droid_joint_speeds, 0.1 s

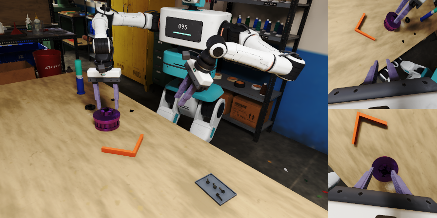R joints 97 19 -109 71 -75 76 13, 544 -105 862, -3 4 -100, 58 -81 -5, 66. L joints 68 61 -60 112 -79 83 19, 420 180 941, 0 -46 -89, -50 -77 39, 30. Torso joints 334. Base. Camera 1177 613 1337, -74 -50 -46, -58 81 6

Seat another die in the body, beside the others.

[0.07, 0.02, 0.04, 0.03, 0.03, 0.07, 0.01, 0.49, 0.00, 0.00, 0.00, 0.01, 0.00, 0.00, 0.01, 0.77, 0.001, 0.000, 0.000, 0.00]
